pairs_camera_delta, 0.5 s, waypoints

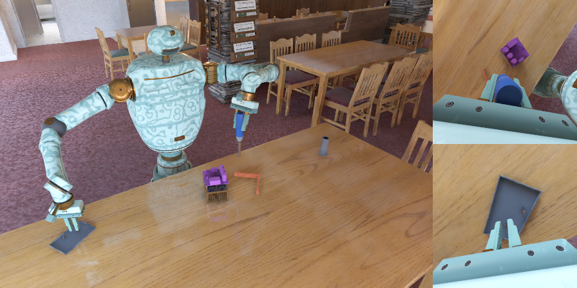R -564 330 1177, 2 86 52, -100 6 -7, 13. L 101 -75 1290, -20 94 26, -77 -32 55, 32. Base. Camera 930, -2 -85 -52

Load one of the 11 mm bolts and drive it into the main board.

R: position x=+0 y=+4 z=+8 rotation rx=+0.0 ry=+0.9 rz=+0.6 grip=-1 | L: position x=+0 y=-1 z=+0 grip=-32
